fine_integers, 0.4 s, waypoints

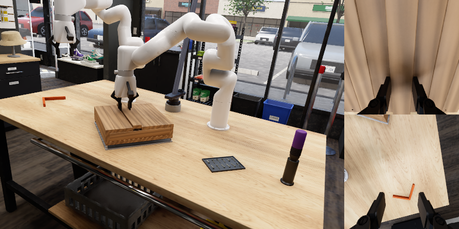R 468 -398 333, 1 0 -100, 94 -34 0, 57. L 415 -40 121, 0 0 -100, 83 -56 0, 37. Camera 1324 738 522, -82 -46 -34, -51 85 9
46842,-39821,33289,25742,17986,101,5722,41468,-4005,12123,-27784,-14652,78,3704

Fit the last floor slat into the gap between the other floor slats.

46838,-39813,33294,25739,17986,103,5722,41538,-3892,11663,-27903,-14712,387,0
